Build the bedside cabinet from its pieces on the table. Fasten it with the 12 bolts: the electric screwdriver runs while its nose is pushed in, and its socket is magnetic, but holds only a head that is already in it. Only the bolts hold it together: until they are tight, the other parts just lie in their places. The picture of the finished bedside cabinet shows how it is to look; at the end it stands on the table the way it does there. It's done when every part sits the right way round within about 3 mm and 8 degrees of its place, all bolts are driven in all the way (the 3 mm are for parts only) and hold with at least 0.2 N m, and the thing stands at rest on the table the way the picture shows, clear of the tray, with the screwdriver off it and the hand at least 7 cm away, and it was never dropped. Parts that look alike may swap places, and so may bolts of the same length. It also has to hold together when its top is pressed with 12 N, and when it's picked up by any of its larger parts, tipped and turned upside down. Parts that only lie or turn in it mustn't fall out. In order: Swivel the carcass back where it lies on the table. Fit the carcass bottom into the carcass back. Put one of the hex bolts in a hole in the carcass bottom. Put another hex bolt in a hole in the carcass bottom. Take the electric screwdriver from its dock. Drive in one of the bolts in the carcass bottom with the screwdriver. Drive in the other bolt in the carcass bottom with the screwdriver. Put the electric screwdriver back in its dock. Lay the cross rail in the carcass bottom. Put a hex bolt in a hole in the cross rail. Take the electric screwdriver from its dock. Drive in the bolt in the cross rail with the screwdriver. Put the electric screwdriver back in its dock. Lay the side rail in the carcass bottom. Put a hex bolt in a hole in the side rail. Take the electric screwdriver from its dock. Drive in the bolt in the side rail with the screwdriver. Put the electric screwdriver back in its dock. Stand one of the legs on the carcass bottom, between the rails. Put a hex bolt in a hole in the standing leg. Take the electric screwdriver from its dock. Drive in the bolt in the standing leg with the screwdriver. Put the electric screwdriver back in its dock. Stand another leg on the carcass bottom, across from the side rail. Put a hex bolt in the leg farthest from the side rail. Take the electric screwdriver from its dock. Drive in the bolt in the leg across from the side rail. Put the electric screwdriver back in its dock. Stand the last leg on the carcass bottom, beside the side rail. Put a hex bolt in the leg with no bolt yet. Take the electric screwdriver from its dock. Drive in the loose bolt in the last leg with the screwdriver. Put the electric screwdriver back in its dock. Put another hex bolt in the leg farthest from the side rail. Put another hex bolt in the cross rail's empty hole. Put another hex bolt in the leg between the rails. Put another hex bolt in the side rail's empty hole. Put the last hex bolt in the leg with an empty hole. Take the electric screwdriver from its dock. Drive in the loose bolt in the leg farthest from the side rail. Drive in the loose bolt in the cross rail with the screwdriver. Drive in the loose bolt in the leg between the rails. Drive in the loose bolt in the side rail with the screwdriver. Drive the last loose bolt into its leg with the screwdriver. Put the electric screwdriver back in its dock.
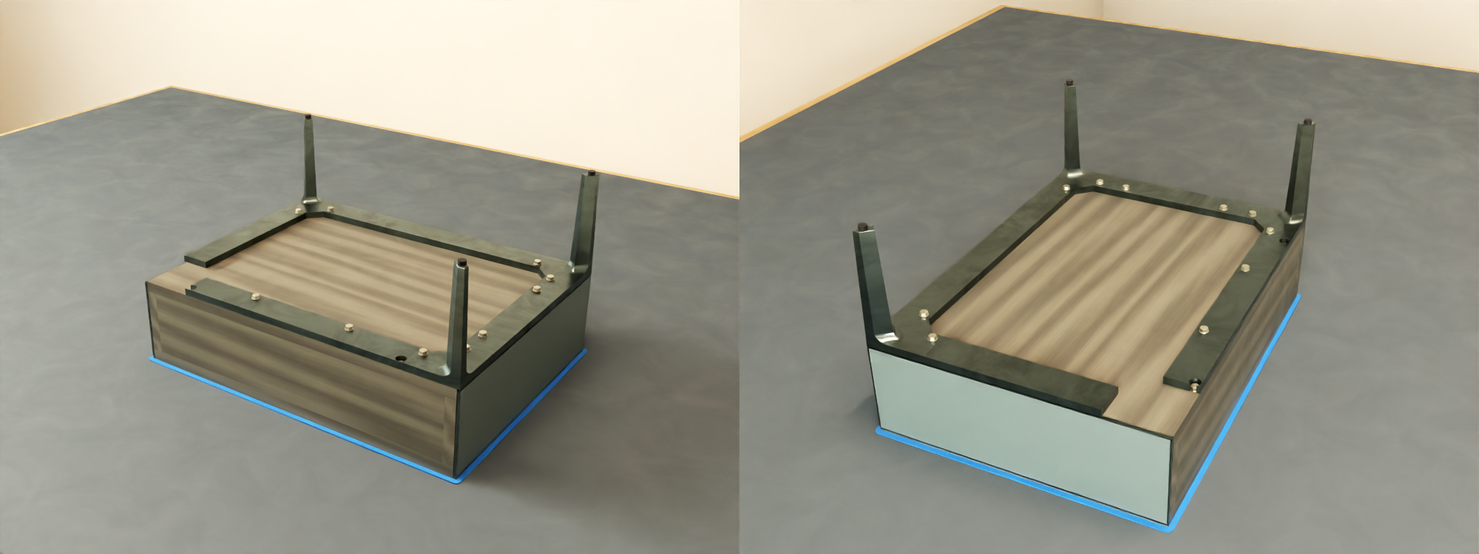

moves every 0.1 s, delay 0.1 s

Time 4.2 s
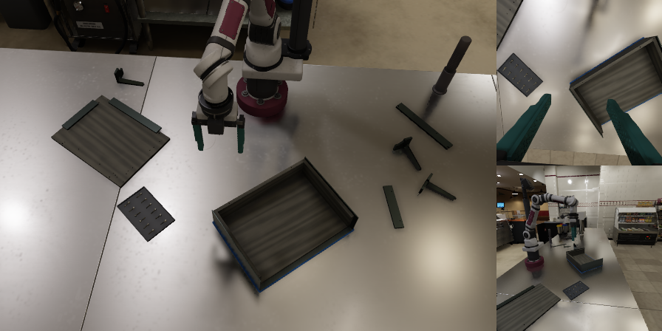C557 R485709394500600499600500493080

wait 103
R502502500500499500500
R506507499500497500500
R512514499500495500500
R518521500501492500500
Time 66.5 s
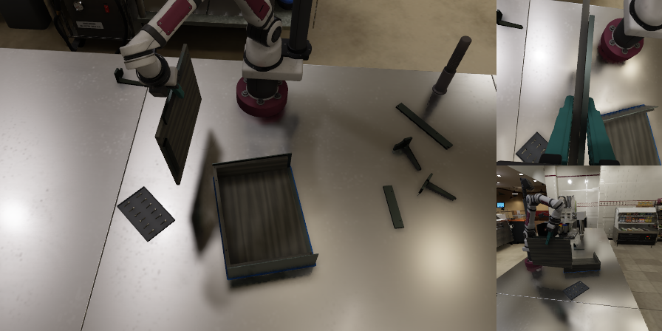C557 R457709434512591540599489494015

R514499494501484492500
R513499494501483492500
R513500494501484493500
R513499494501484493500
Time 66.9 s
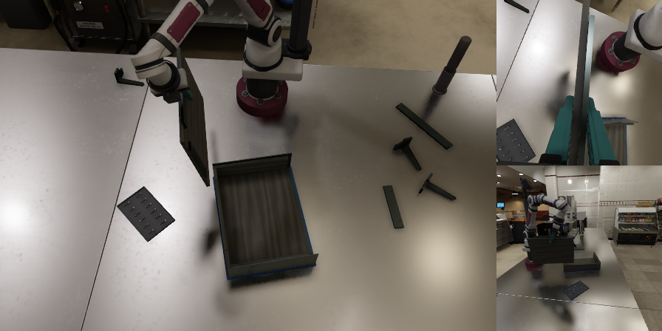C557 R462709432512589544596478519015

R513499495502484493500
R513499495502484493500
R513500495503484493500
R513501494504484493500
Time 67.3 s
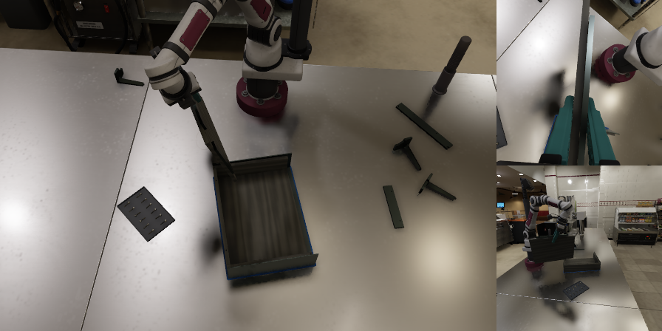C557 R468709429509587549586468540015

R512501495504484493500
R512501495504484494500
R511501496504484494500
R511502496505484494500
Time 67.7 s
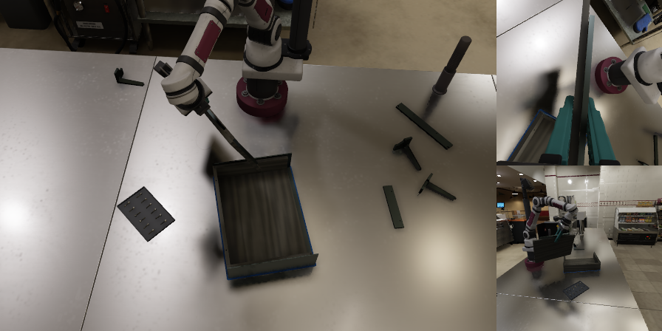C557 R473710427503583556570458557015

R511502496505484494500
R510502496506484495500
R510502497506485495500
R511503497506484495500
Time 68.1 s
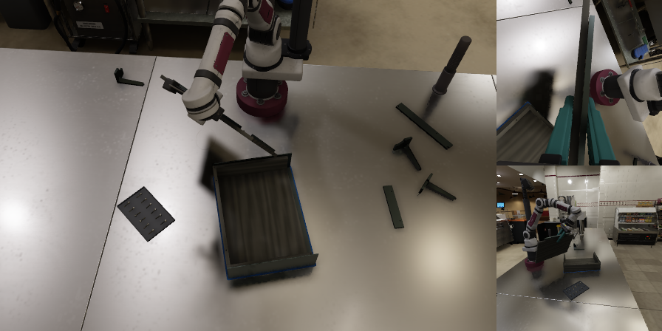C557 R477711426495578562551449569015

R511504497506484496500
R510504497507484496500
R510504497508485496500
R509505496508485497500
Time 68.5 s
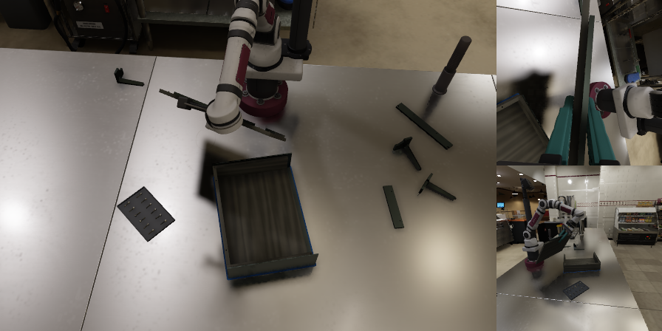C557 R481713425484574566533441574015

R509506496507484498500
R509505496507484498500
R509505496508484498500
R510506495509485498500
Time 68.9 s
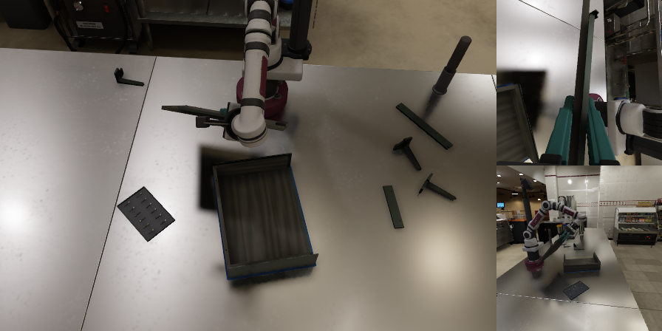C557 R485715423468567567511432572015

R510507495509484499500
R509507494508484500500
R509507494508484500500
R509507494508484501500
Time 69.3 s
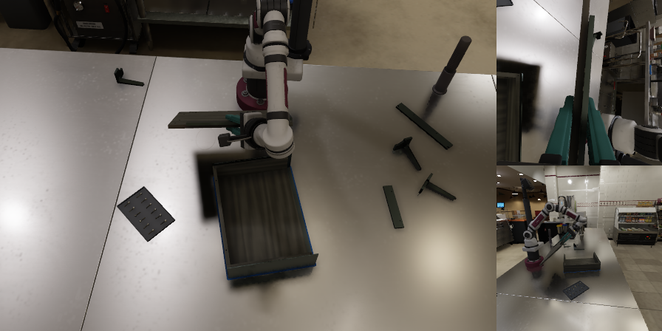C557 R489719420452559565494424565015

R509507495508484501500
R509508494508484502500
R509509494508484502500
R509510493508484503500
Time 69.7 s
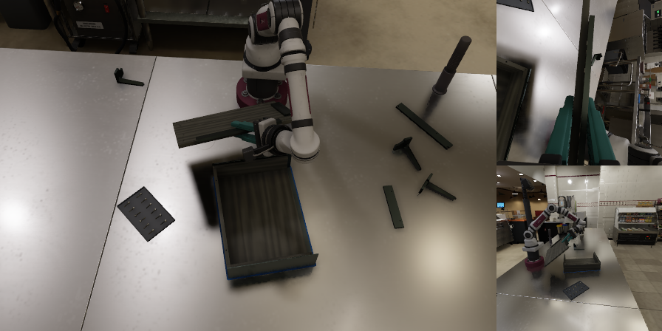C557 R493722417435551556481418553015

R509509492508484503500
R510509492507484504500
R511509492507485504500
R511509491507485505500
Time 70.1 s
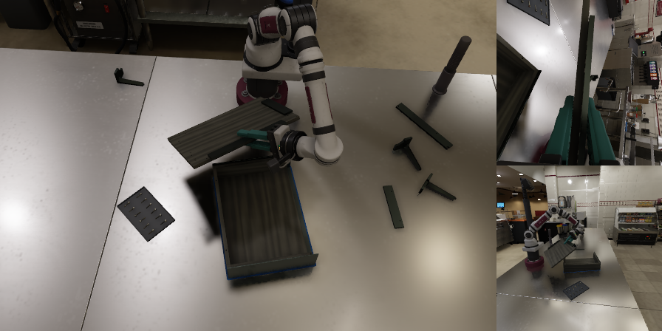C557 R496726414422545545474413541015

R510510489507484505500
R509511488506484505500
R510511487506484506500
R511511487506484506500
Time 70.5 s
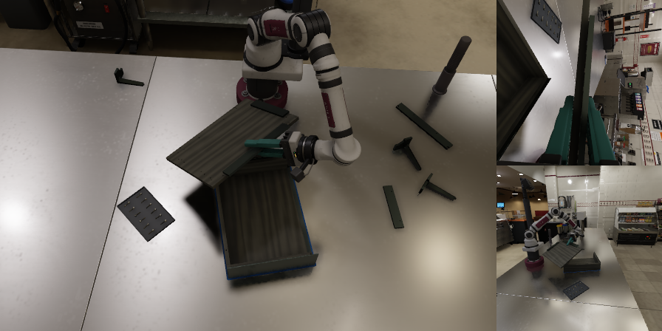C557 R500731410411536527471408527015

R513512487505484506500
R514512488504485507500
R510508491503489506500
hold
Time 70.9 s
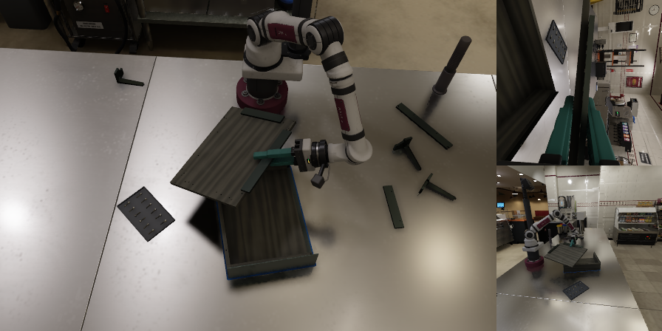C557 R506736403403526504475404514015

hold
R500499501501500502500
hold
hold
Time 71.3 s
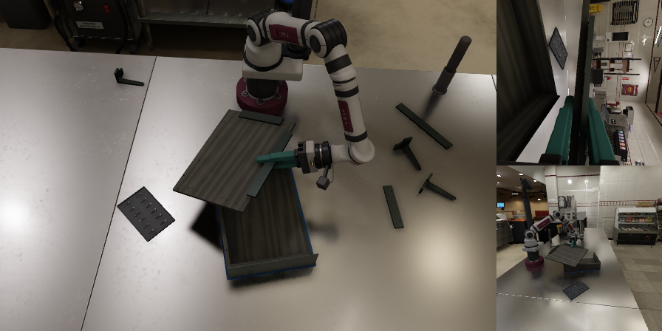C557 R507737403403525503475404512015

R499499500500500502500
hold
R502501498501497503500
R508505492502491506500
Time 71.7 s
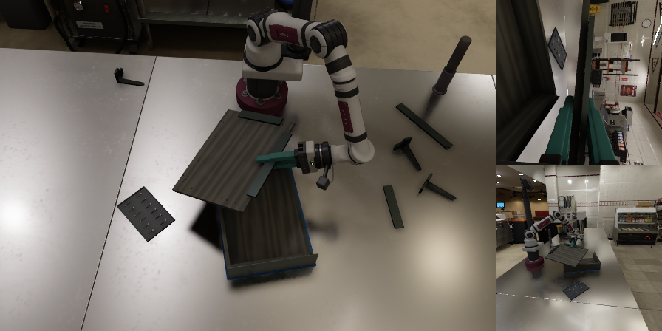C557 R507737403403525502476404512015

R514510487503485508500
R516512485503484508500
R516512484503484507500
R517512484502484508500
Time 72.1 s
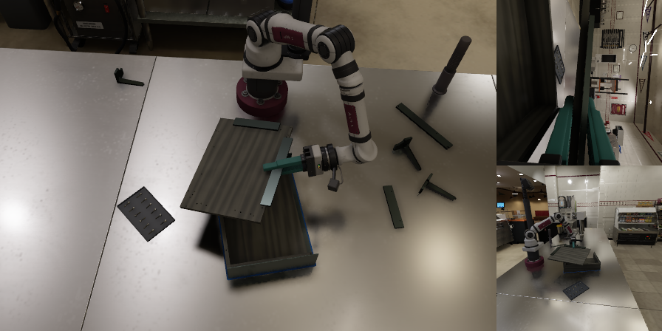C557 R512742397403516482483402505015

R518513484501484508500
R519514484501484508500
R519514484501485508500
R517514486500487508500
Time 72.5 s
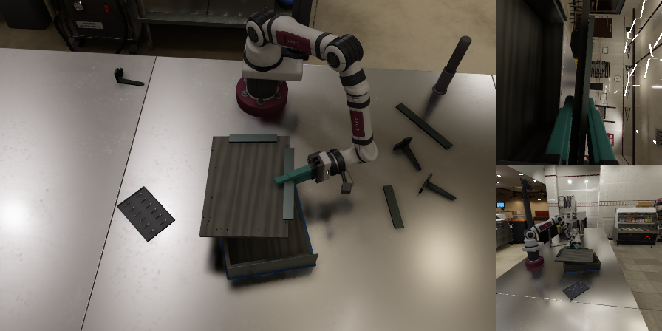C557 R520748390409507459493400500015

R515514489500489506500
R510513492500492504500
R505511495500495503500
R501507498
